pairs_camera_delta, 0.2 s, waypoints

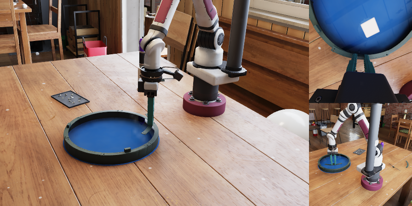R -13 53 1111, -3 91 41, 7 -40 91, 17. Camera 585, 3 -91 -41

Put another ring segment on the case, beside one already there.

position x=-3 y=+4 z=+6 rotation rx=+0.2 ry=+0.5 rz=+0.4 grip=-5
